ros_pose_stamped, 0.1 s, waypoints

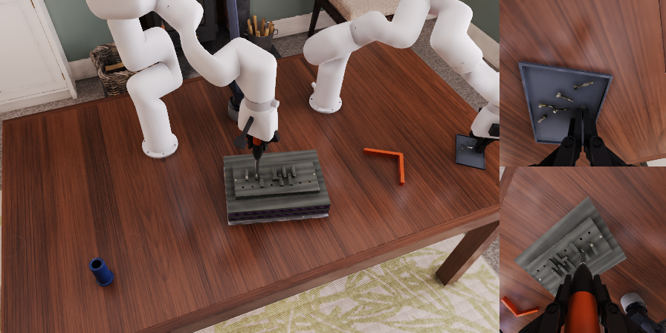R 381 -85 1008, 1 -1 -100, -78 -62 0, 30. L 477 721 790, 13 -8 -99, 50 87 0, 2. Camera 1114 -387 1861, -60 23 -77, 35 94 1
right_pose: {position: {x: 0.3805, y: -0.0849, z: 1.0075}, orientation: {x: 0.901, y: -0.434, z: 0.005, w: 0.002}}
right_gripper: {position: 0.0296}
left_pose: {position: {x: 0.4772, y: 0.7210, z: 0.7902}, orientation: {x: 0.256, y: 0.964, z: -0.020, w: 0.074}}
left_gripper: {position: 0.0021}

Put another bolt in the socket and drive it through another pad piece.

right_pose: {position: {x: 0.3805, y: -0.0850, z: 1.0097}, orientation: {x: 0.901, y: -0.434, z: 0.005, w: 0.002}}
right_gripper: {position: 0.0000}
left_pose: {position: {x: 0.4773, y: 0.7211, z: 0.7901}, orientation: {x: 0.263, y: 0.962, z: -0.020, w: 0.075}}
left_gripper: {position: 0.0010}
